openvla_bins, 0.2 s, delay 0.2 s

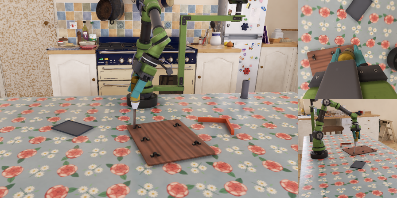R -59 -27 924, -46 85 24, -30 -41 86, 41. Camera 433, 1 -95 -31

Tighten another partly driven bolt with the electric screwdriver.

131 133 121 142 127 133 4
